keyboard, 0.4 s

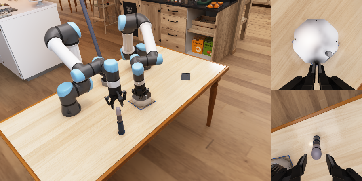R -179 855 1072, 0 100 0, -90 0 -44, 50. L -37 986 1318, 2 98 21, 100 -1 -7, 6. Camera 1093, -4 58 82, 100 8 0

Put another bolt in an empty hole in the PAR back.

L> a2 f3 s2 x6
